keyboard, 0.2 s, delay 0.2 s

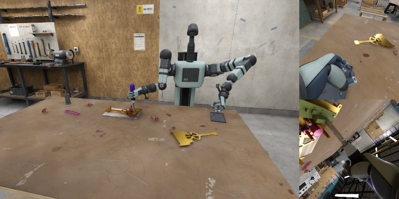R -169 364 1105, -98 8 21, -20 9 -98, 0, tips 29 54 86, 17 31 57, 5 31 57, -8 28 52. L 442 457 1045, -78 63 0, -31 -38 87, 2, tips 15 -29 91, 15 -50 92, 5 -37 62, -9 -34 55. Base. Camera 526, 0 34 94, 100 0 0

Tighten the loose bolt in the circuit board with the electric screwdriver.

R> d4 r1 w12 q3 L> d1 r1 w2
